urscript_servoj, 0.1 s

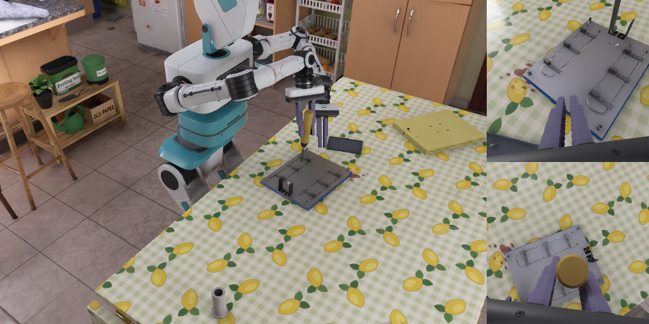R joints 114 -2 -97 85 -80 96 -56, 442 28 240, 24 -22 -95, -64 -77 2, 31. L joints 51 81 -72 123 90 -36 -19, 425 218 69, 36 -56 -75, -80 -60 6, 9. Torso joints 314. Base. Camera 1045 -1211 1153, -46 65 -61, 82 57 -2
servoj([1.9977, -0.0324, -1.6993, 1.4911, -1.4008, 1.6773, -0.9856]) # right
rq_move(193) # right
servoj([0.8922, 1.4166, -1.2641, 2.1426, 1.5701, -0.6228, -0.3268]) # left
rq_move(237) # left
set_torso([0.314])
set_base([0.000, 0.000, 0.0000])

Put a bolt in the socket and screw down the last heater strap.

servoj([1.9672, 0.0801, -1.6807, 1.5963, -1.4661, 1.6008, -1.2422]) # right
rq_move(254) # right
servoj([0.9140, 1.4688, -1.2425, 2.1443, 1.4565, -0.7288, -0.1403]) # left
rq_move(227) # left
set_base([0.000, 0.000, -0.0002])
